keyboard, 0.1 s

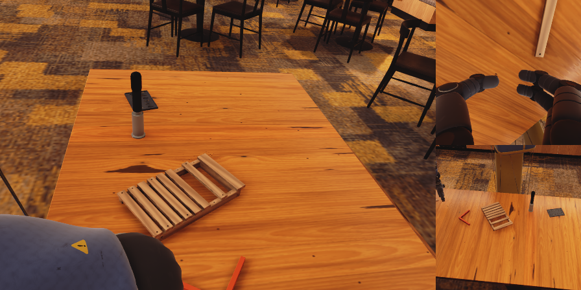R -53 627 174, 0 100 1, -77 0 -64, 34, tips 0 -29 159, 15 28 161, -15 27 160. Base. Camera 708, 6 58 81, 100 -10 0

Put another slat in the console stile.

> d3 f1 s24 x1
